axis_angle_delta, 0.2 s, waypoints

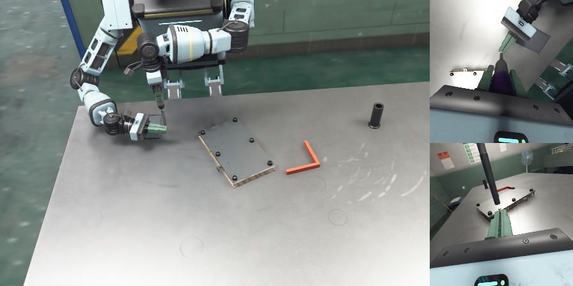R 477 -93 102, 18 98 -7, 98 -18 0, 2. L 478 -85 278, 0 1 -100, -99 -17 0, 34. Base. Camera 1749 168 1287, -70 -4 -71, 2 100 -8

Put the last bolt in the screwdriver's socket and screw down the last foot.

right position: 0.0 0.0 0.0; gripper: 0.5
left position: 0.0 -0.2 -0.9; rotation: 0.22 -0.96 0.19 0.1; gripper: 0.0
base: 0.0 0.0 0.0
